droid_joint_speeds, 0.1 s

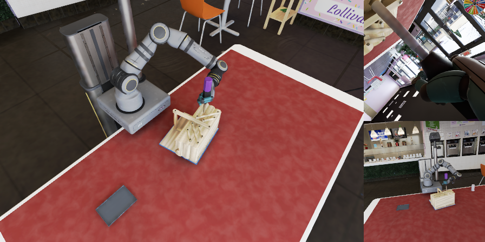R joints -87 49 -53 92 -40 92 29, 387 127 277, -35 -94 -7, 94 -34 -5, 0, tips 31 55 85, 16 29 61, 5 28 60. Torso joints 515. Base. Camera 761 -390 946, -40 46 -79, 74 67 1

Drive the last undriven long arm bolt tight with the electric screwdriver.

[-0.14, -0.20, -0.10, 0.40, -0.10, -0.14, 0.14, 1.00, 0.000, 0.000, 0.000, 0.000, 0.000, 0.000, 0.000, 0.000, 0.000, 0.000, 0.000, 0.000, 0.00]
